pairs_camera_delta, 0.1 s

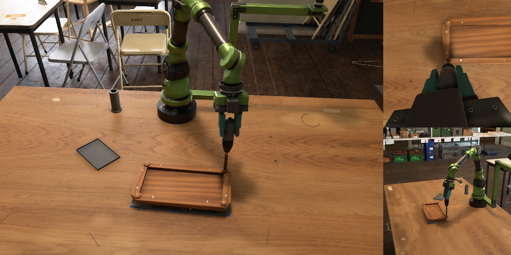R 114 12 995, 0 91 42, -100 3 -6, 35. Camera 830, 1 -79 -61

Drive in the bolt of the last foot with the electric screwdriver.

position x=-1 y=+3 z=+3 rotation rx=+0.6 ry=+0.0 rz=+0.1 grip=-10
